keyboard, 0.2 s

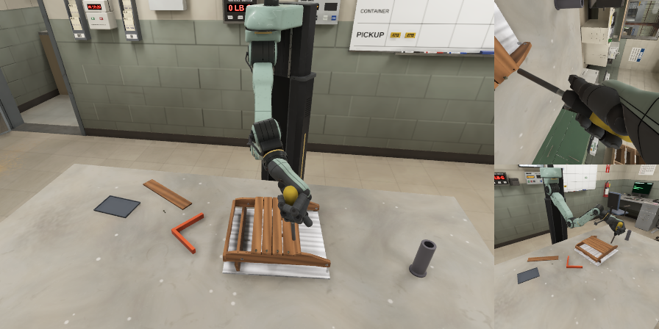R 76 525 552, -38 56 -73, 91 10 -40, 0, tips 79 115 95, 28 50 98, 7 46 92, -14 39 80. Base. Camera 768, -1 53 85, 100 1 0

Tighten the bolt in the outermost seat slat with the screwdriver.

> index 0 -1 -1 middle 0 -1 -1 ring 0 0 -1
